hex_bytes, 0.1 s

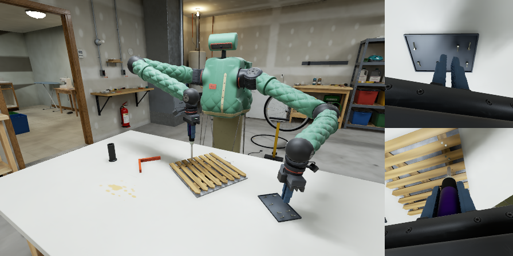R -7 349 959, 0 100 0, -45 0 89, 30. L 362 484 608, -6 100 4, -6 3 -100, 10. Base. Camera 539, 0 31 95, 100 0 0

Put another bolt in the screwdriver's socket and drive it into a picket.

800800800800800800D2C8038358467EE82F774E86800800800
